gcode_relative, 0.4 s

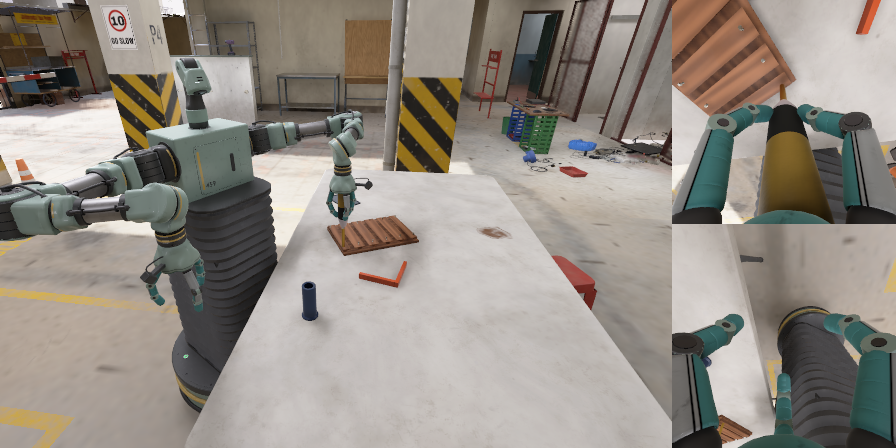R 410 -340 169, -1 0 -100, -100 7 1, 96, tips 0 -56 147, 48 28 147, -49 28 147. L 422 255 155, 4 -2 -100, 80 -60 4, 30, tips 0 25 146, 18 -11 146, -19 -12 146. Base. Camera 1095 -630 702, -55 69 -47, 78 62 0

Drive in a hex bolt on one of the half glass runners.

T1 G91 G1 X0.0 Y0.0 Z0.0 A0.0 B0.0 C0.0 S96.0
T2 G91 G1 X-0.2 Y-0.2 Z-0.3 A0.0 B0.0 C0.0 S15.3
